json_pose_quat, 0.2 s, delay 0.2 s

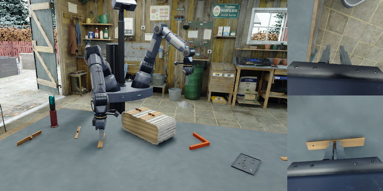R 547 -403 23, 0 0 -100, 89 -46 0, 7. L 452 299 253, -1 0 -100, -85 53 0, 24. Base. Camera 1524 -759 567, -81 52 -28, 53 85 3
{"right": {"position": [0.547, -0.403, 0.023], "rotation": [0.000, 0.855, 0.519, 0.002], "gripper": 0.007}, "left": {"position": [0.452, 0.299, 0.253], "rotation": [0.002, 0.486, -0.874, -0.002], "gripper": 0.024}, "base": [0.000, 0.000, 0.000]}

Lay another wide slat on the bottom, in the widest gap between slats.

{"right": {"position": [0.550, -0.389, 0.088], "rotation": [0.008, 0.767, 0.641, -0.009], "gripper": 0.000}, "left": {"rotation": [0.001, 0.486, -0.874, -0.003]}, "base": [0.000, 0.000, 0.001]}
